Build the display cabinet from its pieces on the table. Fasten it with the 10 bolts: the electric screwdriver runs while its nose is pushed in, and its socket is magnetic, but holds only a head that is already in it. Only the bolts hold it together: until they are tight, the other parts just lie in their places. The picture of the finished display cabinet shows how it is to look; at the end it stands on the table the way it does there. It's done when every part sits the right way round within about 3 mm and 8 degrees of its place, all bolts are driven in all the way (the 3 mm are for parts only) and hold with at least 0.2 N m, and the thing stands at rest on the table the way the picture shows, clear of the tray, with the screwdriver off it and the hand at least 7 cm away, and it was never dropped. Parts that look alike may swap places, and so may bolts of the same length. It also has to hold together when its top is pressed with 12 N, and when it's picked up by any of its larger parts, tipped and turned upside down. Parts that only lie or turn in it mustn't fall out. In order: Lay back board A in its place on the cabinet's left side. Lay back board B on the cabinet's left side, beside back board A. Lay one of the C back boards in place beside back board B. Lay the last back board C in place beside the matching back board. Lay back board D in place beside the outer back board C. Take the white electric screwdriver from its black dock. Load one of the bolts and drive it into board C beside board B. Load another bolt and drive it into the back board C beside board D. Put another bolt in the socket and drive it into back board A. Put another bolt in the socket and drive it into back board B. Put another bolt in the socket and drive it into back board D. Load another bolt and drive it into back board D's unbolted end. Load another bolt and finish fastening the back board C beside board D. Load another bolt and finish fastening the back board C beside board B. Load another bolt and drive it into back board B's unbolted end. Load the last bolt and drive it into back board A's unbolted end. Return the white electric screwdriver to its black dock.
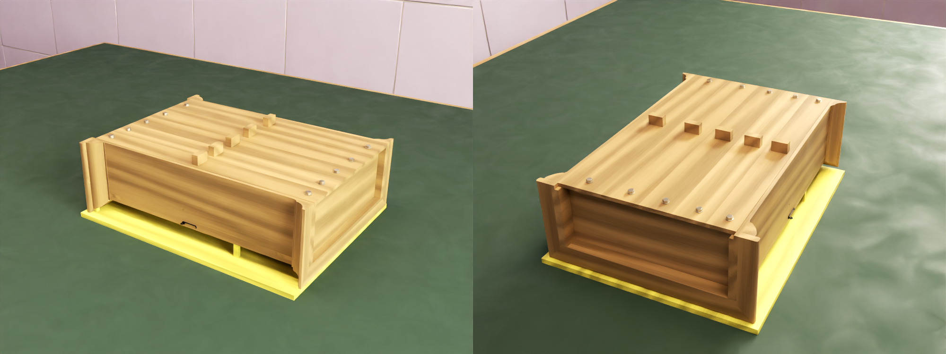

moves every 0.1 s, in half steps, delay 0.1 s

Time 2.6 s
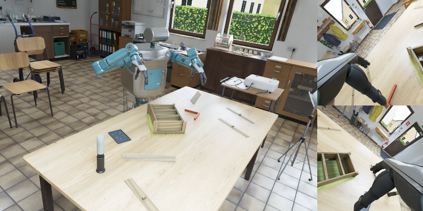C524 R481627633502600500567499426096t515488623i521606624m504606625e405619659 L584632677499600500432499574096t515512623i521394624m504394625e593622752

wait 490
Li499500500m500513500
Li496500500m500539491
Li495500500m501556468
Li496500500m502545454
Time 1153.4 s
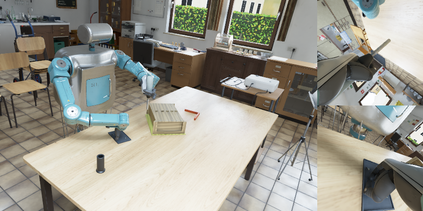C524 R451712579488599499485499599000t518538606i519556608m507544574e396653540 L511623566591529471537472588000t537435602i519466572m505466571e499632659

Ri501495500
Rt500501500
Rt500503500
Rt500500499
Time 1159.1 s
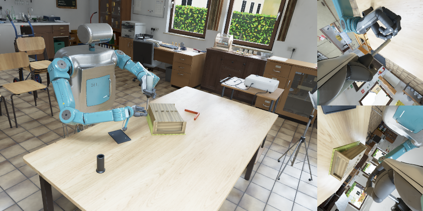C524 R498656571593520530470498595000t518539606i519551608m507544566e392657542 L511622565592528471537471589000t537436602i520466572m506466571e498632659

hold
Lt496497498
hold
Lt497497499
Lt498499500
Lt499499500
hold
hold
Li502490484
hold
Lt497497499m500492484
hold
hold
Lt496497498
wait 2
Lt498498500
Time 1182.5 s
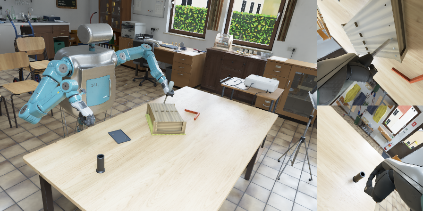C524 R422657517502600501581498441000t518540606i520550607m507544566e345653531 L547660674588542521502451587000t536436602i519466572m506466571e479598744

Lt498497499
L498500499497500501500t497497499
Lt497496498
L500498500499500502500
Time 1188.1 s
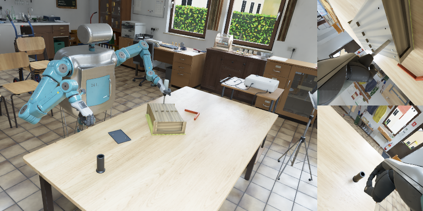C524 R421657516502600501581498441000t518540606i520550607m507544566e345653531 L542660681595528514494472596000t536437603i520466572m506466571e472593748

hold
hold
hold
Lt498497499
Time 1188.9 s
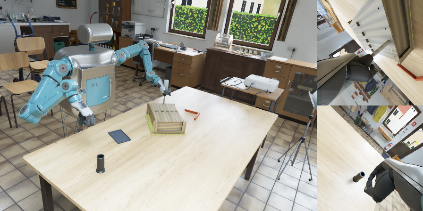C524 R421657516502600501581498441000t518540606i520550607m507544566e345653531 L542660681595528514494473596000t536437603i519466572m505466570e472593748

hold
Lt497495497
Lt497494497m502491485
L498504499t497494496
L498498499
L499496497t496494496
L499496497
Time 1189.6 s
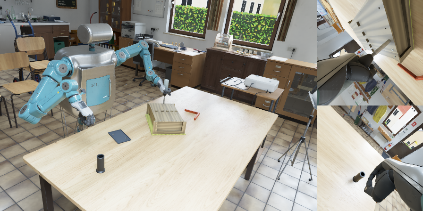C524 R421657517502600501581498441000t518540606i520550607m507544566e345653531 L542659681595528514494473596000t535436602i519466572m506465571e471593748

L499498497t496494497
Lt498496498
L498494499t499498499
L498486499t499497499m501492485
L499476497
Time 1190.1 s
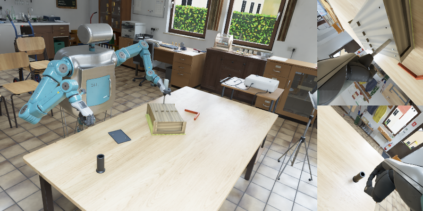C524 R422657517502600501581498441000t518540606i520550607m507544566e345653531 L542658681595527514494472596000t536436602i519466572m506465571e471592749

L498474499
L500480500t497495498
Lt497495497
Lm500492484
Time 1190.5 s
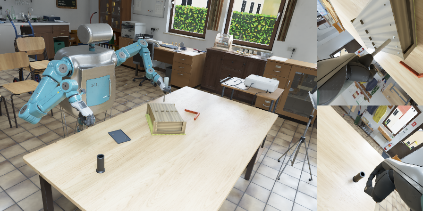C524 R421657516502600500581498441000t518540606i520550607m507544566e345652531 L542654680595527514494473596000t536437603i519466572m506465571e469590749

Lt496494496
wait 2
Lt498497499
Lt499498499
Lt499499499
Lt499498499
Lt498497499
hold
Lt497496498
hold
Lt497495497
hold
Lt497495497
Lt497494497
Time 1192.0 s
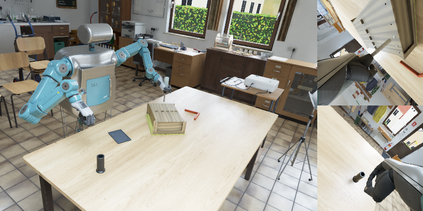C524 R421657516502600501581498441000t518540606i520550607m507544566e345653531 L542654680595527514494473596000t536437603i519466572m505465571e469590749

hold
Lt496494497
hold
Lt497495498m501492484
Lt499498499
hold
Lt499498499
hold
Lt498497498
Lt497496498
Li503490484
Lt497496498
hold
Lt498497499
Lt499498499
hold
hold
hold
Li502490484
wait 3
Lt498497498
Lt497496498
hold
Lt497496498
Lt498497499i501490484
Lt498498499
hold
Lt498497499
hold
L500496500t497496498
R501502509500492500500t500501499i500501500m500500502 L499476497
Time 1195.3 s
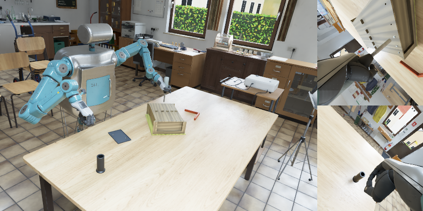C524 R421657516502600501581498441000t518540606i520550607m507544566e345653531 L542654680595527514494473596000t536437603i519466572m506465571e469590749

R502506520500480500500t500497500i499506501m500500505 L497452489499502502500t497495497
R501512528503472499500t500494501i499509501 L497450457497506501500i502490484
R504518533503466499500i499508501m500500502 L498462423495510503500t497495497
R505520535503462499500m499500502 L498478405493510502500t497494497
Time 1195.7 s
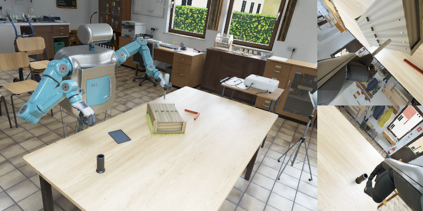C524 R422658521503600502589498455000t518536606i519557608m507544570e342653533 L541645674596527511497474596000t535436602i519466572m505465571e471589748

R505520535503460499500m499500504 L495486399493512502500
R505518535502460501500 L493490399493512502500t497494497
R505516535502462501500m500500502 L493494399495512503500i503490484
R505516535503462499500 L488496401494514504500
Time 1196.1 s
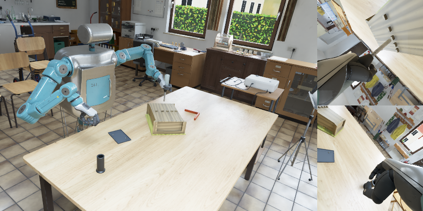C524 R423663529502600503599499483003t518534607i518560608m506544574e341654534 L540643652596529501505478597000t535436602i519466572m505465571e483607741

R503516537503462499500 L482492401495516503500t497495497
R501516534503462499500 L477490402497516503500t499498499e545572435
R500516532502462501500 L475490403497516503500
R502516532502462501500e512506502 L469492403499516504500t499498499
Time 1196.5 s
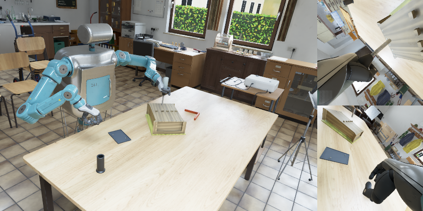C524 R424666536501600505599498512003t518534607i518560608m506544574e340654534 L536642630595531490517481597000t536437603i520466572m506465571e493623727

R503516535502462501500 L461492407499516504500
R505516535504460501500 L458492410499516502500
R505516535504460501500 L455492414499518502500
R505516535502462501500 L450492416499520502500
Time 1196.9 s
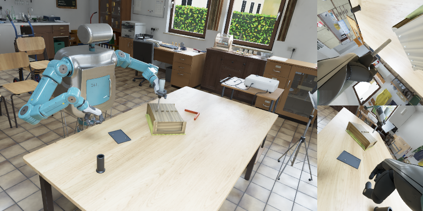C524 R425670544499600507591499541003t518534607i518560608m506544574e344655534 L528640609592532478528482594000t536437603i520466572m506465571e499633709

R503518537502462501500 L445492419501520503500
R503516537502462501500 L440490419502520501500
R505514537502462501500 L440488419502520501500
R503514537502462501500 L439490423502520501500
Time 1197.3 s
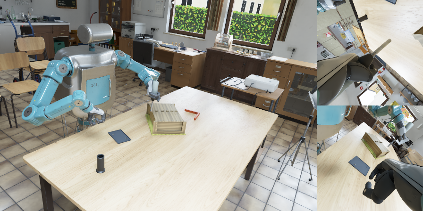C524 R426673552496600507576498565003t518534607i518560608m506544574e350656533 L516639590588532465542481589000t536437603i520466572m506465571e501637692

R503516537502462501500 L436492426502522501500e504498430
R503516537501462503500 L429492428503524499500
R505516537501462503500 L422492430503524499500
R505516537502462501500 L418494437503524499500
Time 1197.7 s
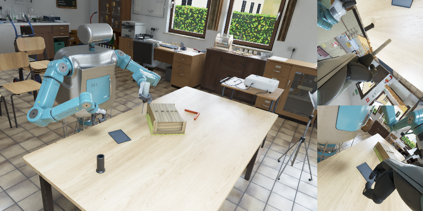C524 R427677560493600506554499584003t518534607i518560608m506544574e357658534 L501637574582531452555479581000t536437603i520466572m506465571e501637676

R504516539502462501500e537498495 L418494443503524497500i502490485
R504516539499462502500 L416492447501524496500
R505516535499462502500e540494494 L418492450501524496500
R505514529502466501500e535488490 L426492455503524497500
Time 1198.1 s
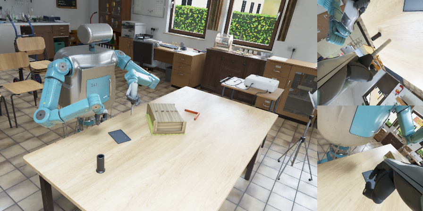C524 R428680568490599504527499596003t518534607i518560608m506544574e366658533 L482636561573529439568476569000t536437603i520466572m506465571e498637662

R503510524502472501500 L440494459503520499500
R502508520500480500500e523494499 L454496466503514499500
R502506513500486500500 L470498477501510498500
R502502507500492500500 L482498490500506500500
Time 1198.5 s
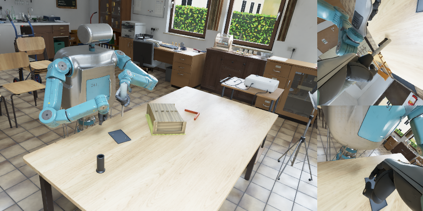C524 R429683572489599502508499600003t518534607i518560608m506544574e371656532 L470635552566528430575473560000t536437603i520466572m506465571e495635654

hold
hold
hold
L500498500502500501500
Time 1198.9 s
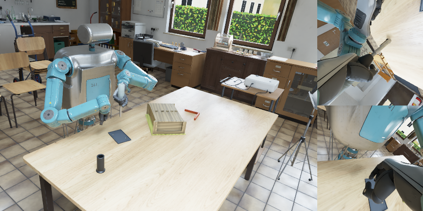C524 R429683573489599502506498600003t518534607i518560608m506544574e371656533 L468635551565528429576473559000t536437603i520466572m506465571e495635653

hold
B500500506
B500500520
Li501490485 B500500537
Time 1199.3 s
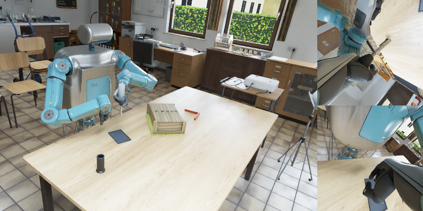C524 R431683574489599502504498600003t518534607i518560608m506544574e374656532 L471635553567528431575473561000t536437603i520466572m506465571e495635656

B500500551
B500500558
B500499558
Lt497497498m500492484 B500499550
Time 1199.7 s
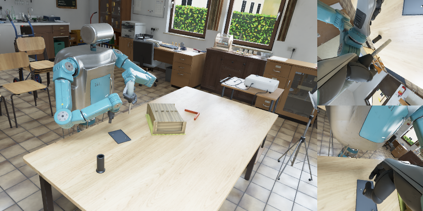C524 R443683583489599500487498599003t518534607i518560608m506544574e394656532 L485635570577528443563473573000t536437603i519466572m506465571e491635675

Lt497496498 B500500536
B500500517
Lt497495498
Li502490484
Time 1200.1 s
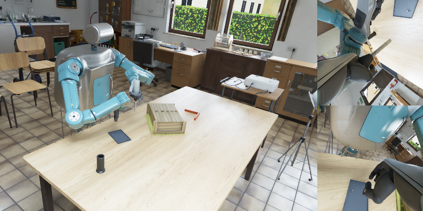C524 R447683587489599499480499598003t518534607i518560608m506544574e401656533 L490635577581528448558473577000t535436603i519465572m505465571e489635682

hold
Lt498495497i503490484
hold
hold
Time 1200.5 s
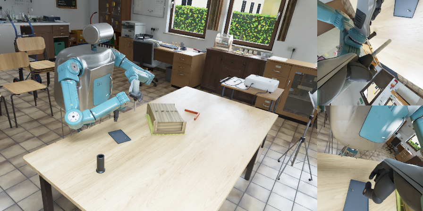C524 R446683587489599499480498598003t518534607i518560608m506544574e401656533 L490635576581528448558473577000t536436603i519466572m505465571e489635682

Lt499497498m501492485
Lt499498499
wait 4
R500502500
R500522500
R500548500
R498574499
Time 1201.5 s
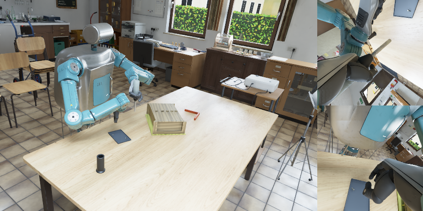C524 R447688587489599499480498598003t518534607i518560608m506544574e400657534 L490635576581528448558473577000t536437603i520466572m505465571e489635682

R499590496
R501582498
R500562500
R500534500498500499500
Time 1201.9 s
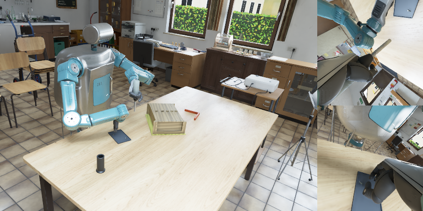C524 R447705587489599499480498598003t518534607i518560608m506544574e396661536 L490635576581528448558473577000t536437603i520466572m505465571e489635682

Lm501492484
hold
R500500500500500500500
hold
hold
hold
hold
hold
hold
hold
Li502490485
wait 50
R498500499
R496504501 Li502490484
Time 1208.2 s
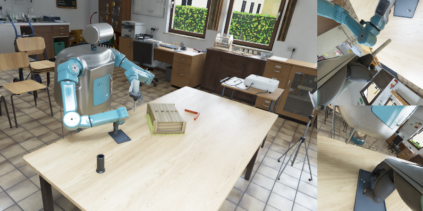C524 R447706587489599499480499598003t518534607i518560608m506544574e396661537 L490635576581528448558473577000t536437603i520466572m506465571e489635682

R491506501
R489508503500498500500
R491508501
R491508501
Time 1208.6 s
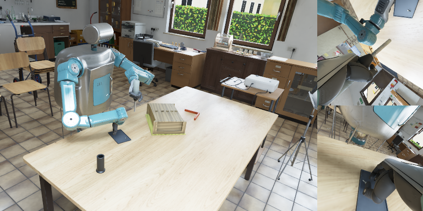C524 R445708587489599499479499598003t518534607i518560608m506544574e394662537 L490635576581528448558473577000t536437603i520466572m506465571e489635682

R492510499
R496510501
R497510501
R499508502
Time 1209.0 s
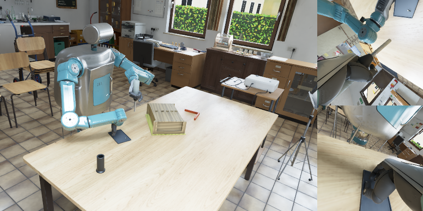C524 R444710587488599499479499598003t518534607i518560608m506544574e393662537 L490635576581528448558473577000t536437603i520466572m506465571e489635682

R499508502
R501506503
hold
R500502500
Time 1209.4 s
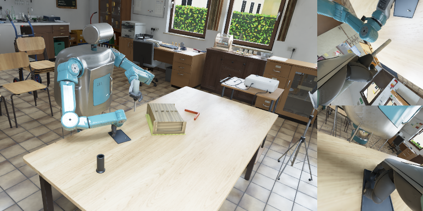C524 R444711588489599499479499598003t518534607i518560608m506544574e393663537 L490635576581528448558473577000t536437603i520466572m506465571e489635682

R498504499
R498506499
R500506500
R500500500
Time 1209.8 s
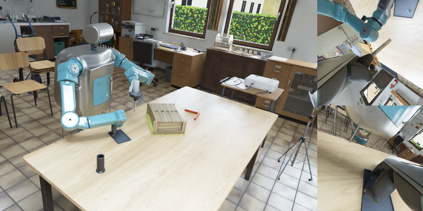C524 R443712587489599499479499598003t518534606i518560608m506544574e393663537 L490635576581528448558473577000t536437603i520466572m506465571e489635682

Lm500492484
hold
hold
Rt499500500
Ri499501500
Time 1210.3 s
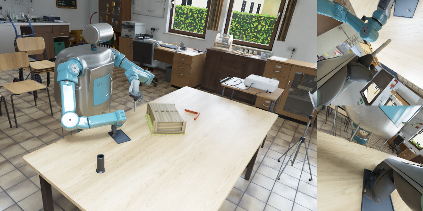C524 R444712587489599499479499598003t518534607i518560608m506544574e393663537 L490635576581528448558473577000t536437603i519466572m505465570e489635682

hold
hold
Rt500503500i500496500
R500502500t500504500i500495500
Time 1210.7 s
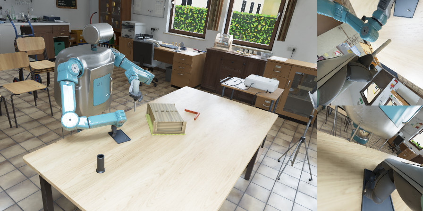C524 R444712587489599499479499598003t517534606i518560608m506544574e393663537 L490635576581528448558473577000t536437603i519466572m505465570e489635682

Ri501495500
R500498500i501495500 Lm501492484
Rt500501500i500495500
R498504499t500502500i500496500
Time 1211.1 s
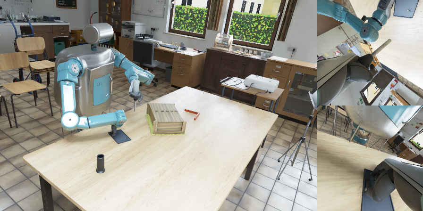C524 R444711587489599499479499598000t517538606i519554608m506544574e393663537 L490635576581528448558473577000t536437603i519466572m505465570e489635682

R498504499t500503500
Rt500499500
Rt501501499i501498499m500500499
Rt501502498i501497498m500500497
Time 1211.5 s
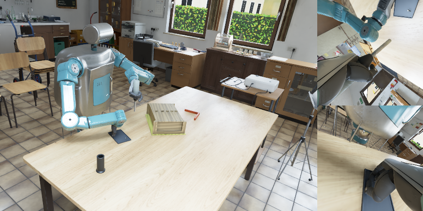C524 R443712587489599499479499598000t517539606i519552608m506543574e393663537 L490635576581528448558473577000t536437603i519466572m505465570e489635682

R500500500 Li502490485
R500496500m500500497
R501488498m500500497
R501480498m500500497
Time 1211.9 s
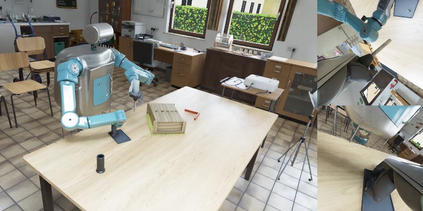C524 R443711587488599499479499598000t518539606i520552608m506544570e393662537 L490635576581528448558473577000t536437603i519466572m505465571e489635682

R502478501m500500497
hold
R500496500
Lt497496498
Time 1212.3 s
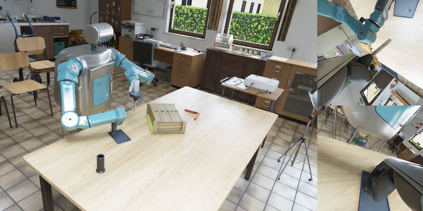C524 R444708587489599499479499598000t518539606i520552608m506544567e393662536 L490635576581528448558473577000t536437603i519466572m505465571e489635682

hold
Rm500501499 Lt498497498
Lt498498499
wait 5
R502500501503500499500
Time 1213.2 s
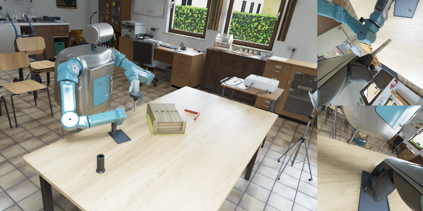C524 R444708587489599499479499598000t518539606i520551607m506545566e393662536 L490635576581528448558473577000t536437603i519466572m505465571e489635682

R509498505509496492500 L498496499
R515494507514492483500
R522488511520490477500
R525486513524490472500
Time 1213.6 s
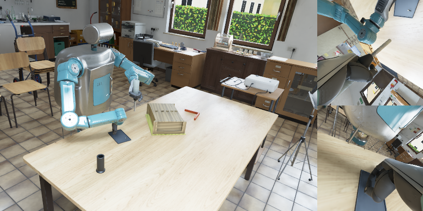C524 R446707589497600506475493597000t518539606i520551607m506545566e392662536 L490635576581528448558473577000t536437603i519466572m505465571e489635681

R528484511523490470500
R529480509523490470500
R529476509523490468500 Lm501492484
R529474507521492467500 L499498502
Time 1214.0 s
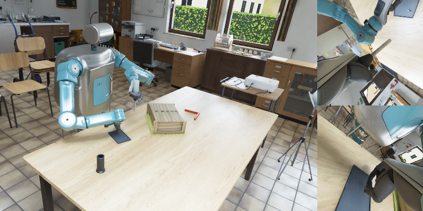C524 R454703592518595524465483592000t518539606i520551607m506545566e390662536 L490635576581528448558473577000t536437603i519466572m505465571e489635681

R528470505519494466500
R528468503519494466500 L499500502
R529468501518494464500 L499500502
R530468499518494464500 L499498504
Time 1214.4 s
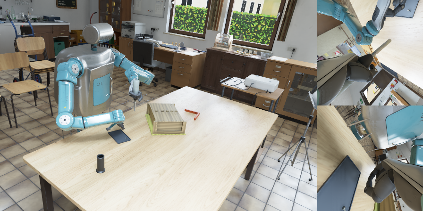C524 R461696593539583539456480587000t518539606i520551607m506545566e387663536 L490635577581528448558473577000t536437603i519466572m505465571e489635682

R529466495518496464500
R530464493516498463500
R528462492514500463500
R528462492514500463500 L499500502
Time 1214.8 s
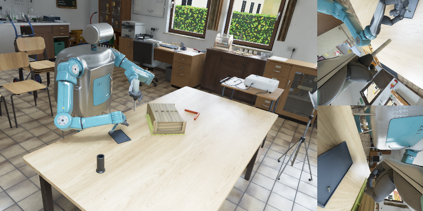C524 R468687593559564549448483584000t518539606i520551607m506545566e385664538 L490634577581528448558473577000t536437603i519466572m505465571e489635682

R526458492512500462500
R525456489512502462500
R526454485512504462500 L500500500
R527454482510504463500
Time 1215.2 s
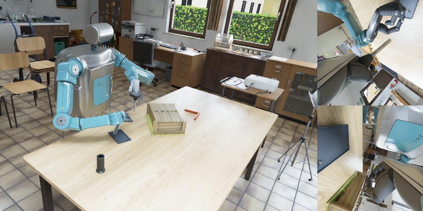C524 R475677590575540553445491583000t518539606i520551607m506545566e383666540 L490635577581528448558473577000t536437603i519466572m505465571e489635682

R522462484508504469500
R515472486507504479500
R507486492504504489500
hold
